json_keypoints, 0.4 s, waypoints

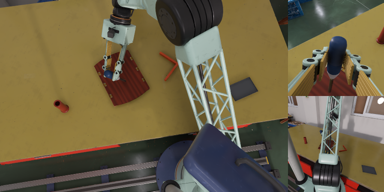R 535 412 243, -64 31 -70, 58 80 -18, 35. Base. Camera 97 311 1235, 30 -3 -95, -14 -99 -1
{"arm": {"points": [612.1, 374.8, 326.8, 518.8, 390.4, 247.9, 550.7, 434.4, 238.2]}, "base": [0.0, 0.0, 0.000]}

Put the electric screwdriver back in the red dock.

{"arm": {"points": [591.8, 521.7, 363.4, 491.9, 540.3, 295.5, 513.0, 580.7, 291.1]}}
